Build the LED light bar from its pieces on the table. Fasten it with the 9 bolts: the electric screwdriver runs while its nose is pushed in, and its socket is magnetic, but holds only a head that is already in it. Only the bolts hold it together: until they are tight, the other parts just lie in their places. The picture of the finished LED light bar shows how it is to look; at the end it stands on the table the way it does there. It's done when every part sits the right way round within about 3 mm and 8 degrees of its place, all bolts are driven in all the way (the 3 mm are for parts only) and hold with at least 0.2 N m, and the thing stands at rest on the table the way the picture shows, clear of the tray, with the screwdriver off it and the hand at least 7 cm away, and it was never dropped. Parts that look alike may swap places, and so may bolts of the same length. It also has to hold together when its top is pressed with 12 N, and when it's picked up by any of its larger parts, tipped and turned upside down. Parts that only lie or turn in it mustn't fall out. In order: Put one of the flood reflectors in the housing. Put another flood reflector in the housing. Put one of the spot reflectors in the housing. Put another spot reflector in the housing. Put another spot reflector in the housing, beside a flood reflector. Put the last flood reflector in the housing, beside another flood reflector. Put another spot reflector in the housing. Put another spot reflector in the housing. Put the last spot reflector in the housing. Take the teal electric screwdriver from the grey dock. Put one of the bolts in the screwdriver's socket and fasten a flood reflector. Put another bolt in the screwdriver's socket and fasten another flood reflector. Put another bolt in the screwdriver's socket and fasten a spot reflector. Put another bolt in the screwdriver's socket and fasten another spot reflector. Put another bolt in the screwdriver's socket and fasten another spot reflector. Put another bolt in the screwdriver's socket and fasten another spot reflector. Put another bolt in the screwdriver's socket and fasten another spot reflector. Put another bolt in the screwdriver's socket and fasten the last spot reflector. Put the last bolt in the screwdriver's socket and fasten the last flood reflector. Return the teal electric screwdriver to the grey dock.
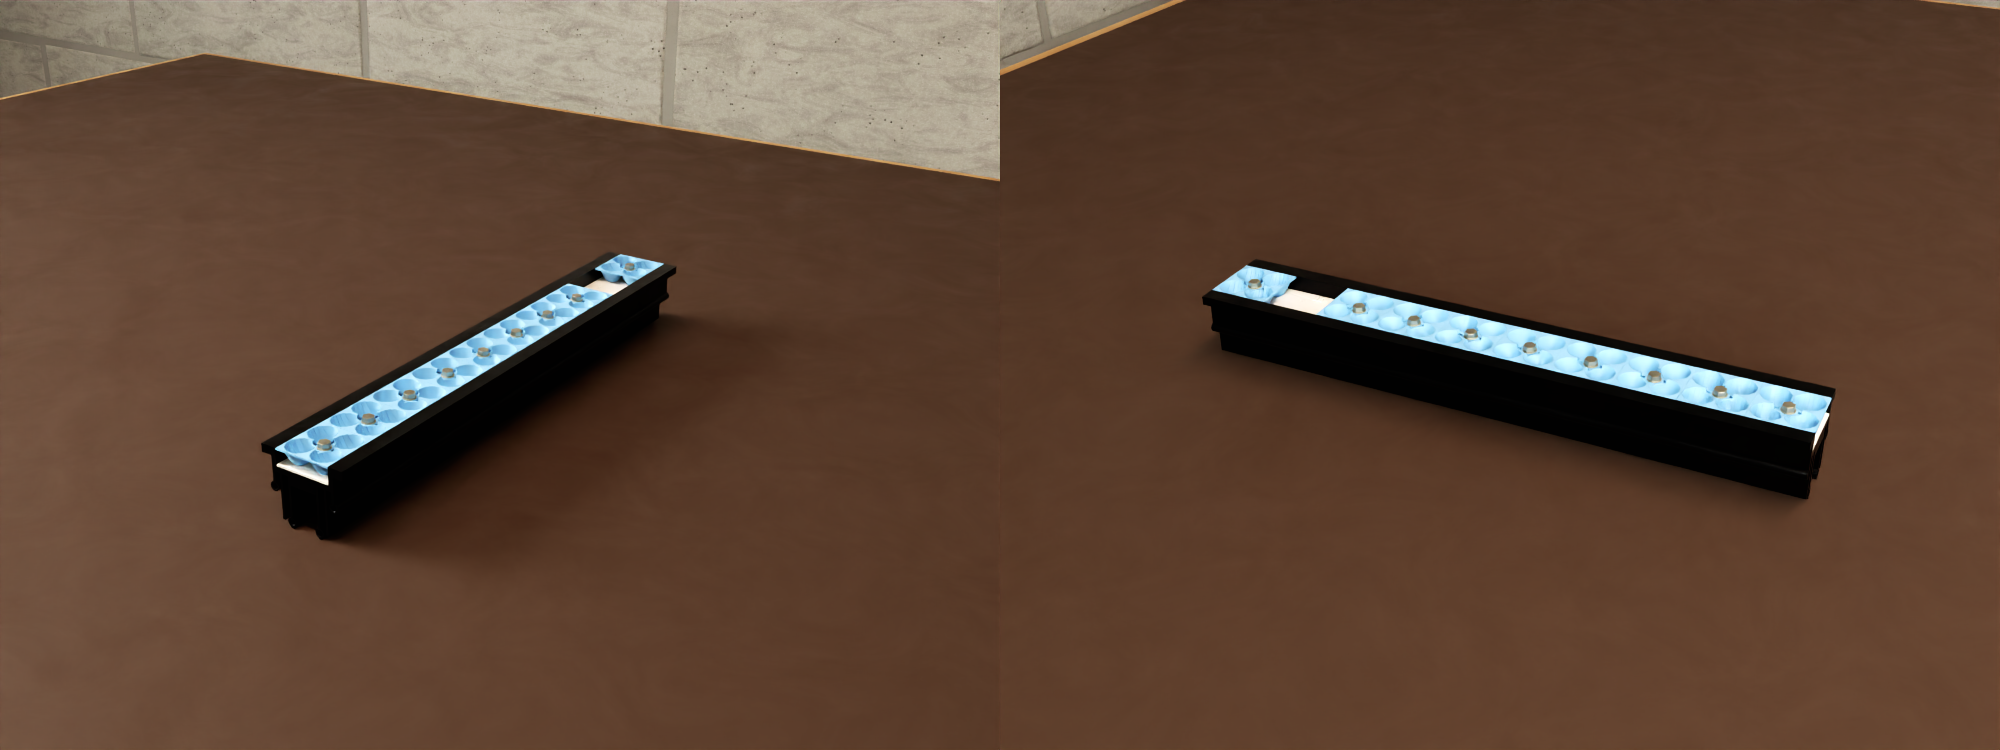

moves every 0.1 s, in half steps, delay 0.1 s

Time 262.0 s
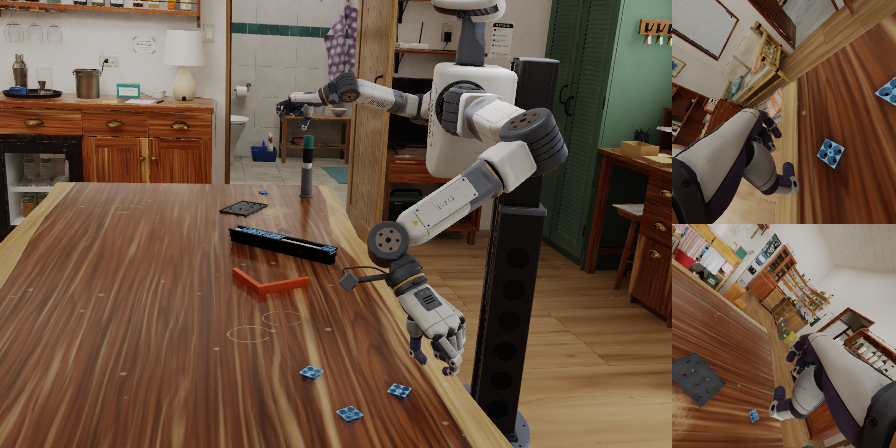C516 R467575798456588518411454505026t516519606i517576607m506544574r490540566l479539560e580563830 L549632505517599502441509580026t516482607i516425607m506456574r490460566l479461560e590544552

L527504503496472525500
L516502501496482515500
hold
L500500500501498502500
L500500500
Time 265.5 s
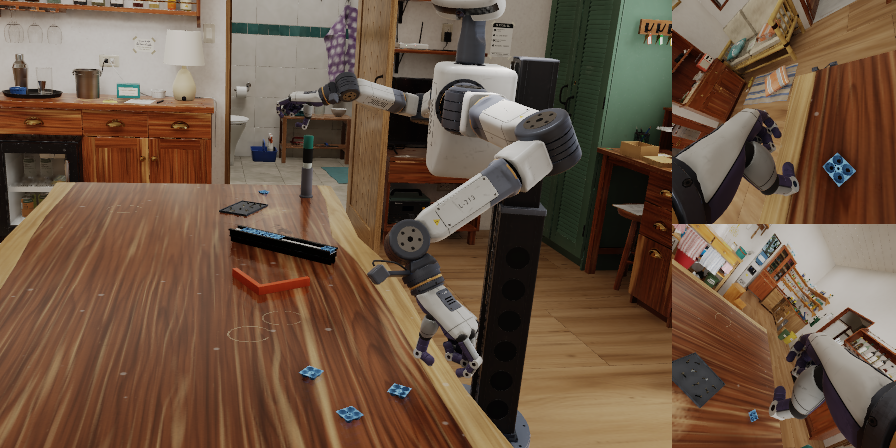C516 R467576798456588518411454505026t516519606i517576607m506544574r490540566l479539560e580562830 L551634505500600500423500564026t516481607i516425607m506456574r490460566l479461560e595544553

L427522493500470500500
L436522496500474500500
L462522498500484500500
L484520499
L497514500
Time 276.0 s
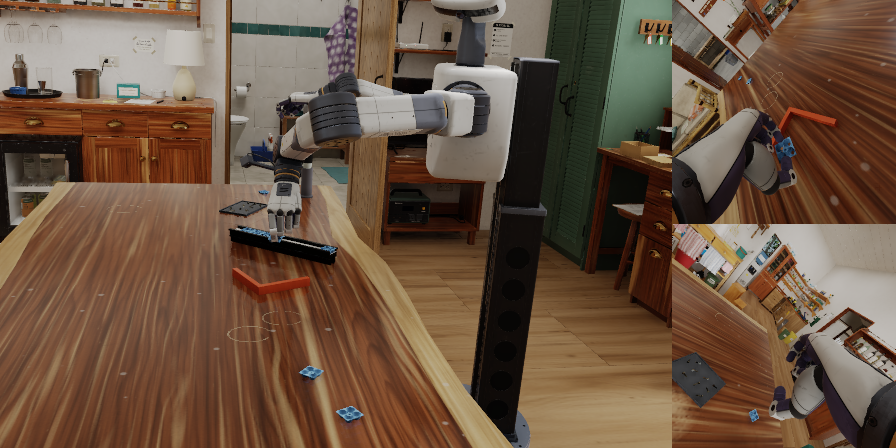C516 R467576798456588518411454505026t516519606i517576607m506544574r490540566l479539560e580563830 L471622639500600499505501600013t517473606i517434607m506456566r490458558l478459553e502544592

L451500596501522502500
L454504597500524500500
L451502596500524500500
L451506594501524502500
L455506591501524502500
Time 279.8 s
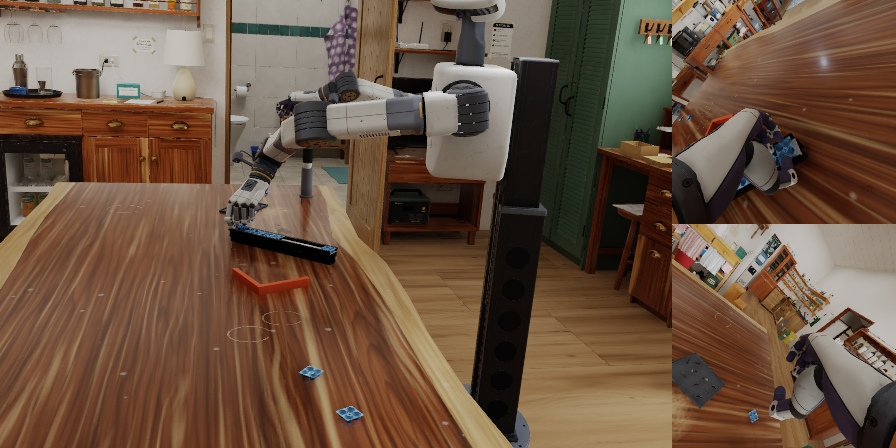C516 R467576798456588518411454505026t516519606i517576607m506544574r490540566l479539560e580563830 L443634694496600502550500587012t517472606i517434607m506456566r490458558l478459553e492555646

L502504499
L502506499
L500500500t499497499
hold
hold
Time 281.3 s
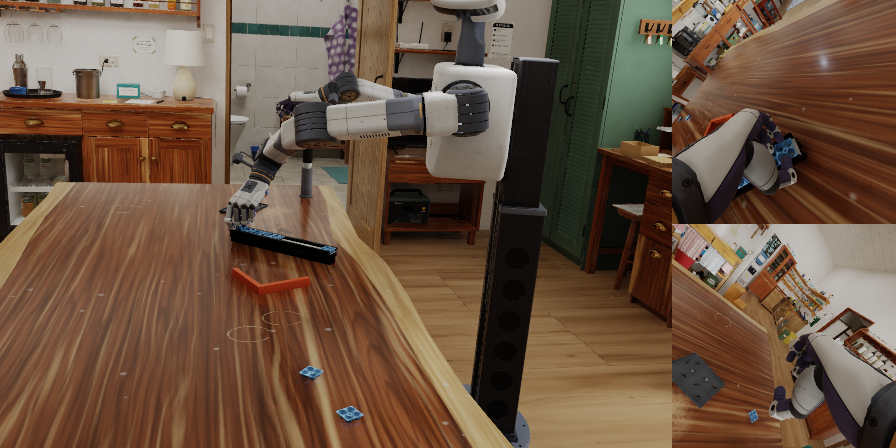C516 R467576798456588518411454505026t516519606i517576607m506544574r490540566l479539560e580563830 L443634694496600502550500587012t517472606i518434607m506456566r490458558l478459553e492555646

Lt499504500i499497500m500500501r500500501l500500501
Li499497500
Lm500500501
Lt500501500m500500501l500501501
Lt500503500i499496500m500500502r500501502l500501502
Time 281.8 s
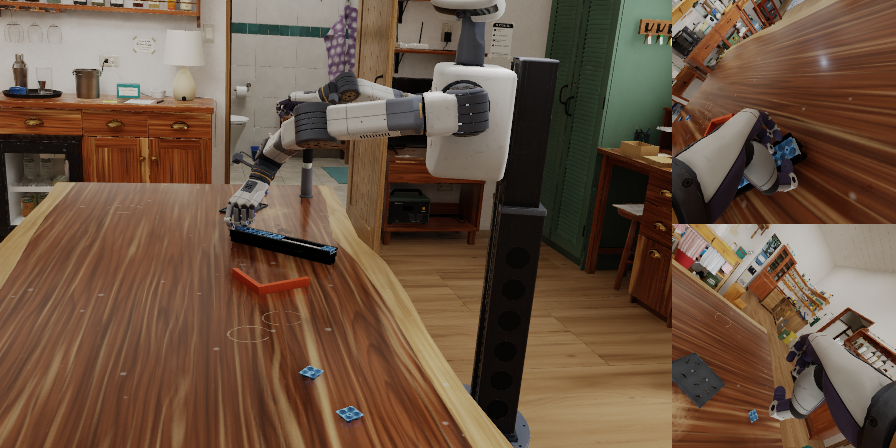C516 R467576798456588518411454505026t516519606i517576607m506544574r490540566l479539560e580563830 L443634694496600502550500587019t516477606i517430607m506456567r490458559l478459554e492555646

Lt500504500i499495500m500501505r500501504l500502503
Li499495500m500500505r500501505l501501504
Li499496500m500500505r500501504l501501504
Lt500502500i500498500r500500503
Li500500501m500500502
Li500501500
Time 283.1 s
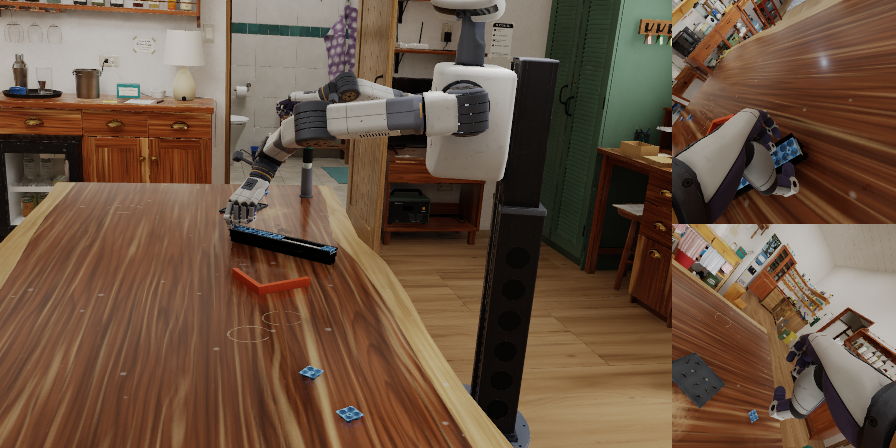C516 R467576798456588518411454505026t516519606i517576607m506544574r490540566l479539560e580563830 L444632694496600502550500587026t516482606i516424607m506456574r490459566l479461559e492554646

L498472501
L500480500
L500492500
hold
hold
hold
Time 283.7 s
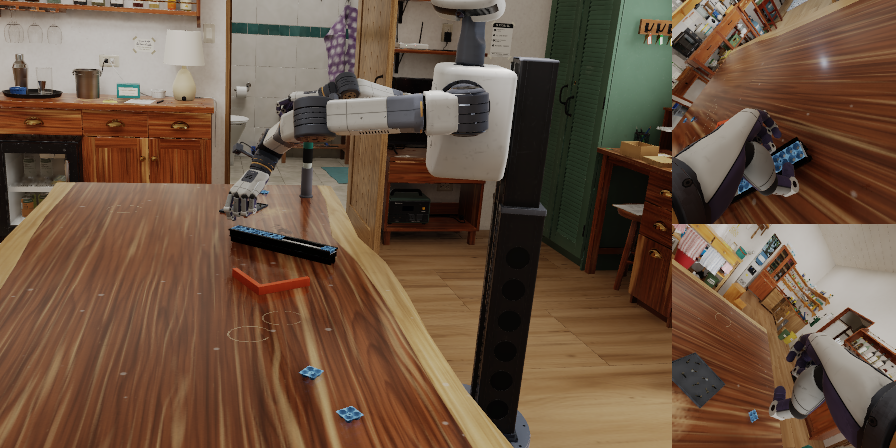C516 R467576798456588518411454505026t516519606i517576607m506544574r490540566l479539560e580563830 L444628694496600502550500587026t516482606i516424607m506456574r490459566l479461559e491551645

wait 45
L500498500
L499488498
L499476498
L499468498
L500470500
L500480500
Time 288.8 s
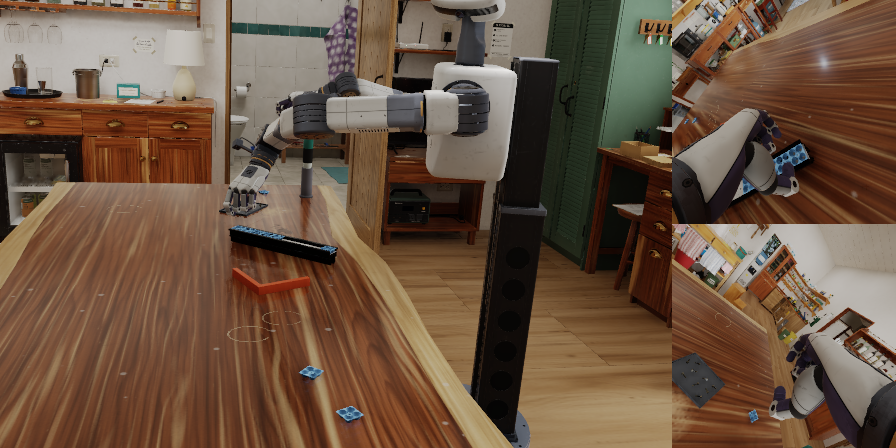C516 R467576798456588518411454505026t516519606i517576607m506544574r490540566l479539560e580563830 L443623694496600502550500587026t516482606i516424607m506456574r490459566l479461559e491549644

hold
hold
hold
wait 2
B499503502
B496513512
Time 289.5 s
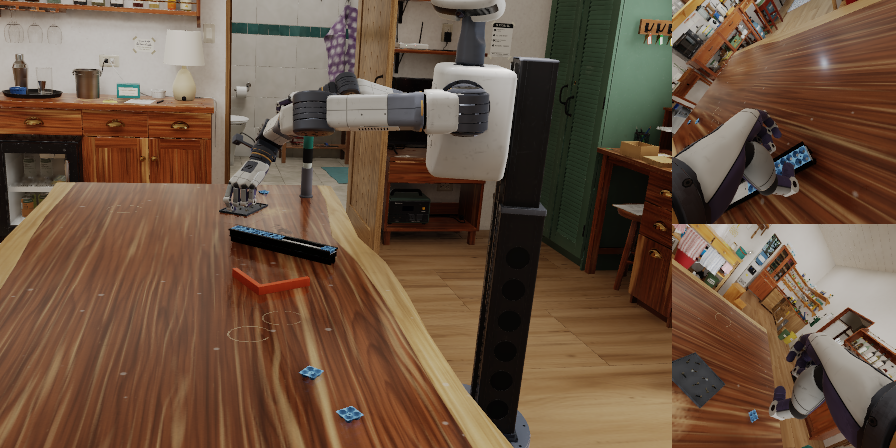C516 R467576798456588518411454505026t516519606i517576607m506544574r490540566l479539560e580563830 L443621694496600502550500587026t516482606i516424607m506456574r490459566l479461559e491548643

B492528526
B489541537
B489546540
B492540535
B496525523
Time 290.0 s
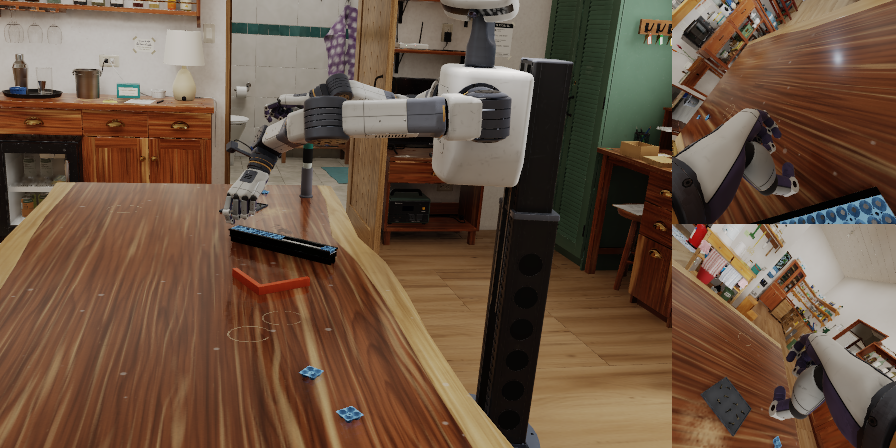C516 R459575765454588514411454495026t516519606i517576607m506544574r490540566l479539560e570563813 L447621659496600502540500591026t516482606i516424607m506456574r490459566l479461559e498548619

hold
hold
hold
L499500498498500501500
hold
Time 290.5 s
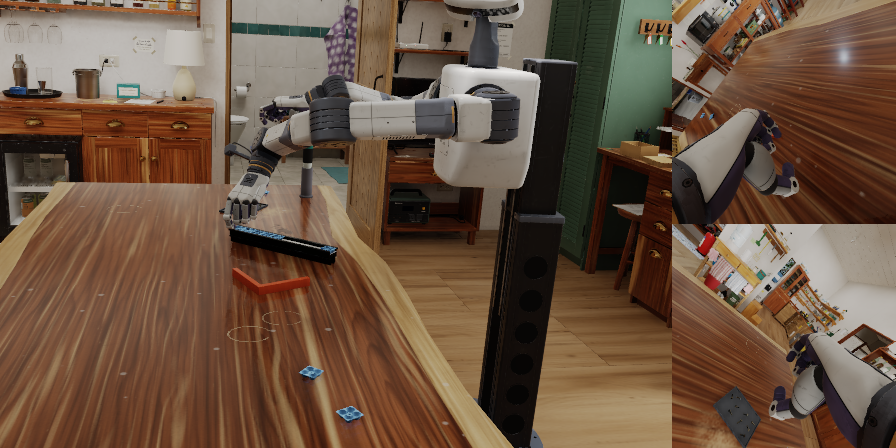C516 R458576760454588512411454493026t516519606i517576607m506544574r490540566l479539560e565563806 L448621654496600501538500592026t516482606i516424607m506456574r490459566l479461559e501548608

hold
hold
hold
hold
hold
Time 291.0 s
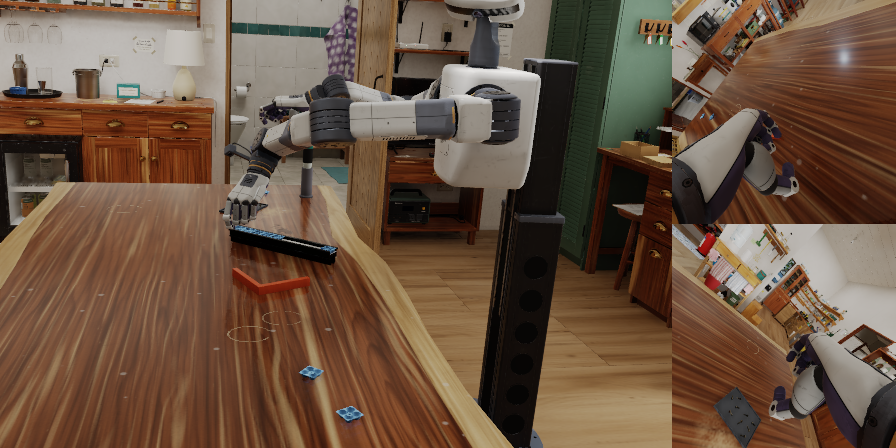C516 R458576759454588512411454493026t516519606i517576607m506544574r490540566l479539560e565563806 L448621653496600501538501592026t516482606i516424607m506456574r490459566l479461559e501548608

hold
hold
hold
hold
hold
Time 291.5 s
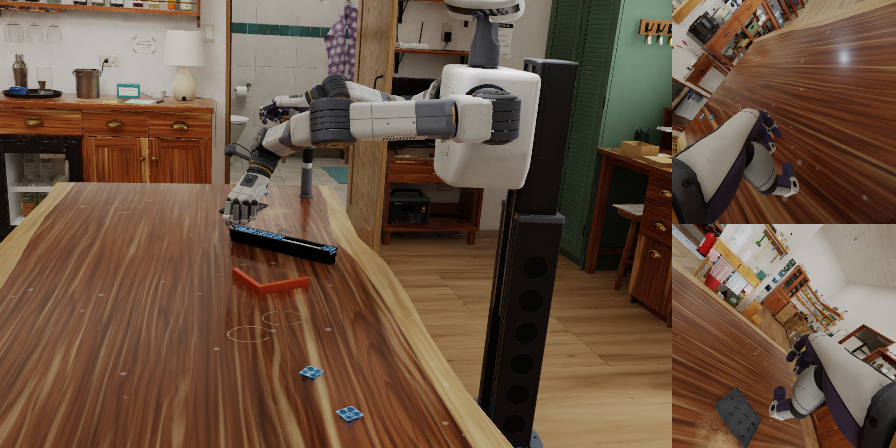C516 R458576759454588512411454493026t516519606i517576607m506544574r490540566l479539560e565563806 L448621652496600501538500592026t516482606i516424607m506456574r490459566l479461559e502548608

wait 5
L503500493
L505500479
L511500457500502500500
L521502433
L530504415500504500500e513486412
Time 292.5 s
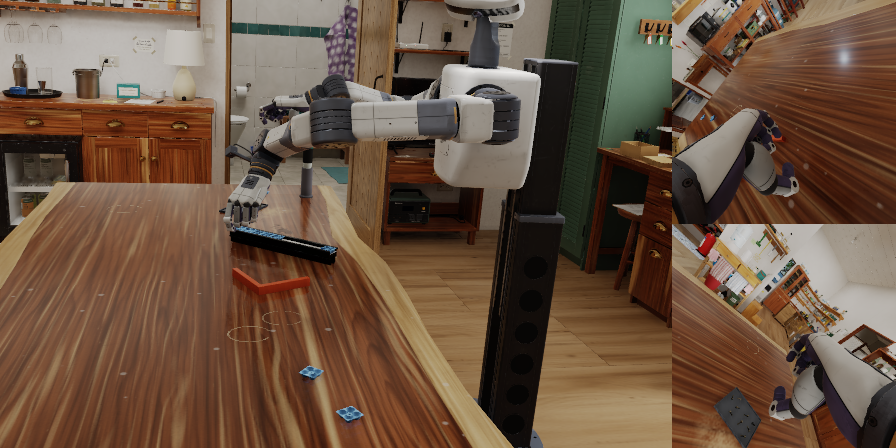C516 R458576759454588512411454493026t516519606i517576607m506544574r490540566l479539560e565563806 L450621647496600501539501592026t516482606i516424607m506456574r490459566l479461559e502548604

L536504406499504498500
L538500402499504498500
L537498400500504497500e534484402
L535500397500504497500
L533502398499504498500
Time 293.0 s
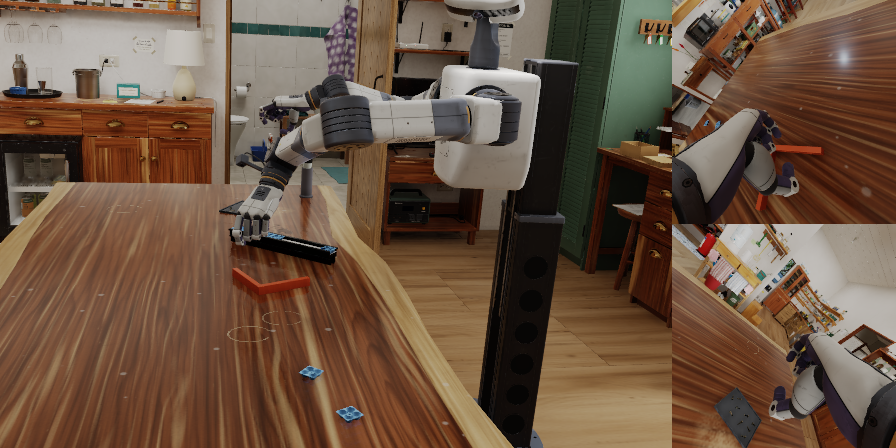C516 R458576759454588512411454493026t516519606i517576607m506544574r490540566l479539560e565563806 L459621622496600501542500591026t516482606i516424607m506456574r490459566l479461559e508544579

L532502394499504498500e552484411
L535502394
L535500391500504500500
L535502394499504498500e571490420
L533500395499504498500
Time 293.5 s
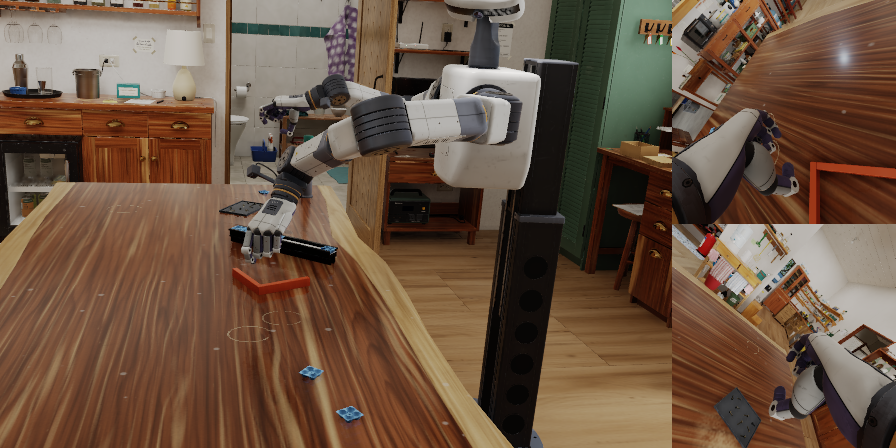C516 R458576759454588512411454493026t516519606i517576607m506544574r490540566l479539560e565563806 L468622594497600501546500589026t516482606i516424607m506456574r490459566l479461559e523541556

L536502396499504498500
L538504394e585496437
L535500394500504500500
L534500392500504500500
L534498392500504500500
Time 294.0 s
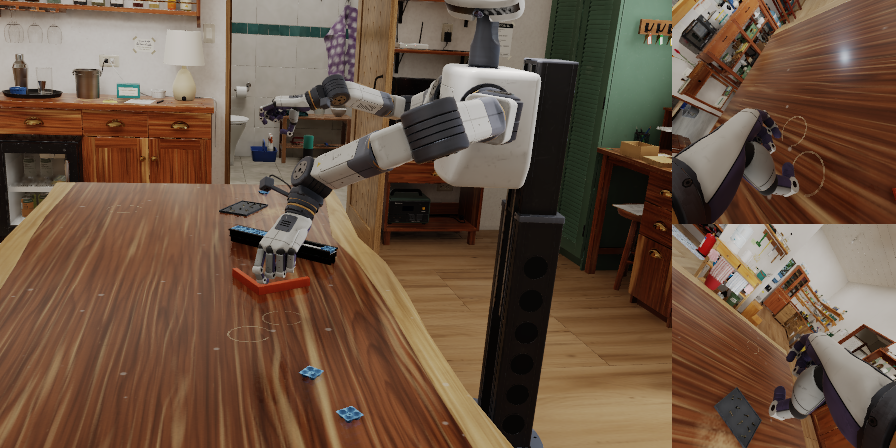C516 R458576759454588512411454493026t516519606i517576607m506544574r490540566l479539560e566562806 L477622567498600501549500587026t516482606i516424607m506456574r490459566l479461559e544539539

L533498395499504498500
L533500398499504498500
L531502399
L532504401500504500500
L533504398
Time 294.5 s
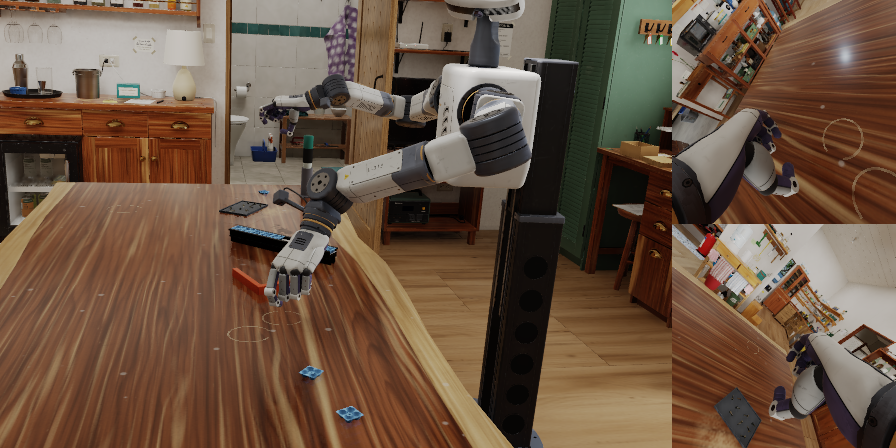C516 R458576759454588512411454493026t516519606i517576607m506544574r490540566l479539560e566562806 L486622540499600501552500586026t516482606i516424607m506456574r490459566l479461559e568541529

L535504394498504501500
L536504396497504500500
L534506400499504498500
L531510406500504500500
L531516412
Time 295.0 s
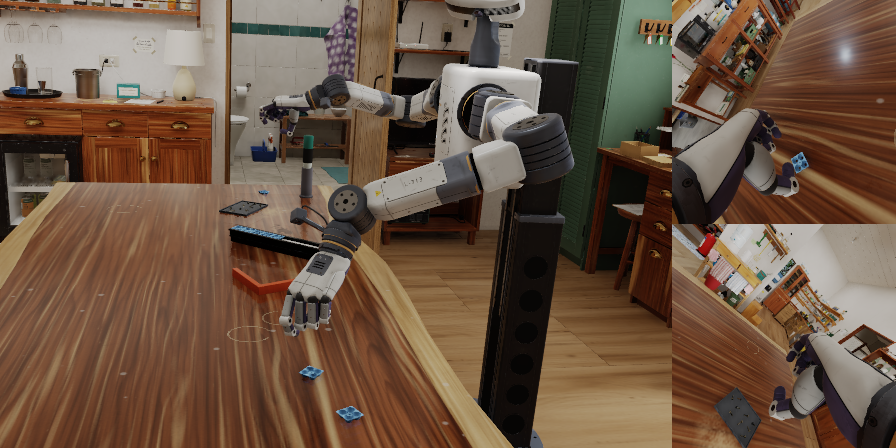C516 R458576759454588512411454493026t516519606i517576607m506544574r490540566l479539560e566562806 L496624511500600500555500583026t516482606i516424607m506456574r490459566l479461559e587543527

L529526420498502501500
L525534428
L521534443499502498500
L515526462
L510516480500502500500
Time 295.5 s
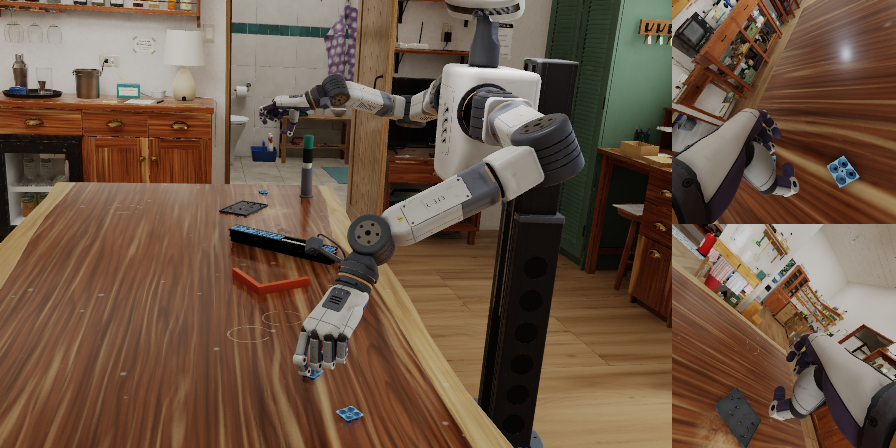C516 R458576759454588512411454493026t516519606i517576607m506544574r490540566l479539560e565562806 L502631494501600500557500582026t516482606i516424607m506456574r490459566l479461559e588543527

L506506491
hold
L500500500
hold
hold
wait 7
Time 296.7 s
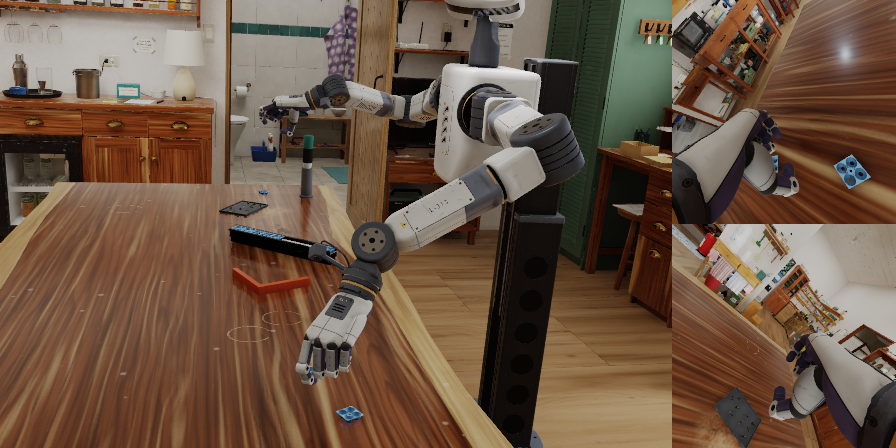C516 R458576759454588512411454493026t516519606i517576607m506544574r490540566l479539560e565562806 L503632493500600500557500582026t516482606i516424607m506456574r490459566l479461559e588543527

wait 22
L490500503500506500500
L475502503500516500500
L452504505500534500500
L430506505500550500500
L425508509500556500500
L437508508500552500500
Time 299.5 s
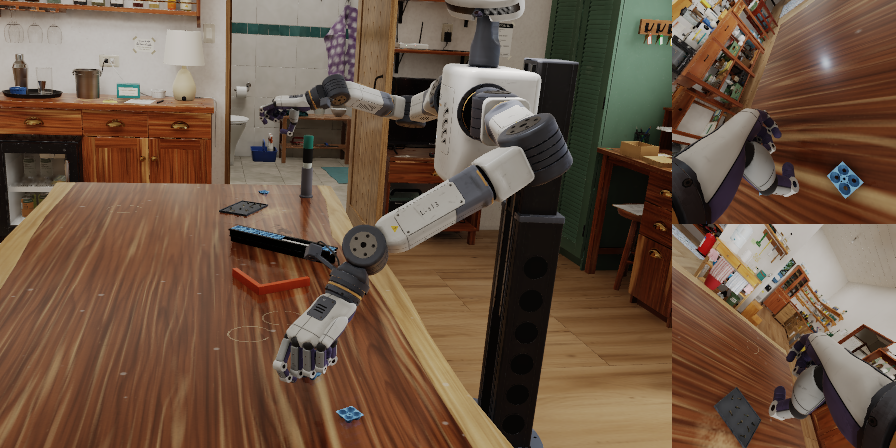C516 R458576759454588512411454493026t516519606i517576607m506544574r490540566l479539560e565562806 L494633494501600500574499567026t516482606i516424607m506456574r490459566l479461559e582544527

L446508507498548501500
L457506509500546503500
L470506514500548500500e476522505
Re500502500 L482506520500552500500
L499504530501558502500e506526501
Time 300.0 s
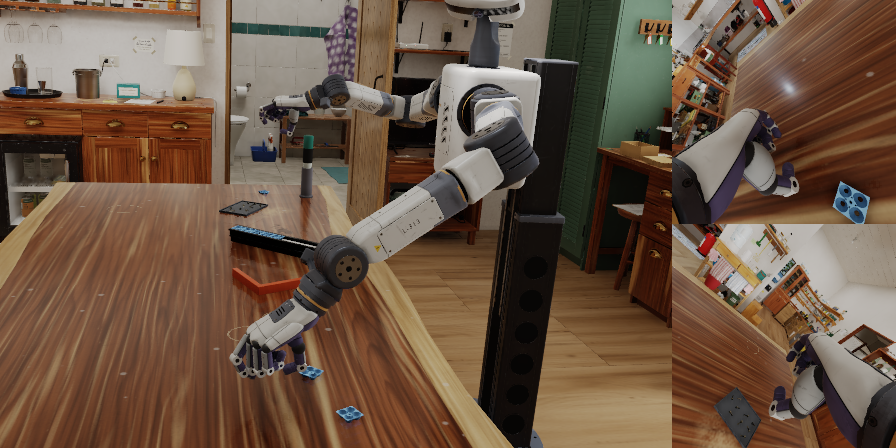C516 R457576759454588512411454493026t516519606i517576607m506544574r490540566l479539560e565563806 L481635497501600500596499529026t516482606i516424607m506456574r490459566l479461559e570547529

Re503492500 L523504535500560503500
L551508540500562500500e535512494
Re503490500 L560502543501560502500
L567512546500560500500
L559508544500556500500
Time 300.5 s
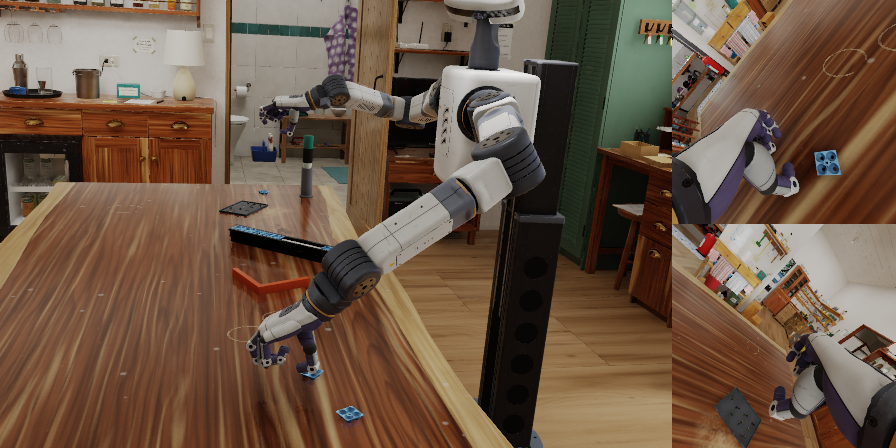C516 R458575759454588512411454493026t516519606i517576607m506544574r490540566l479539560e565563806 L489637507500600500596500472026t516482606i516424607m506456574r490459566l479461559e576548528

L544516535502542499500
L527518520502524499500
L511518509502512499500
L504514502
L500508500500500500500
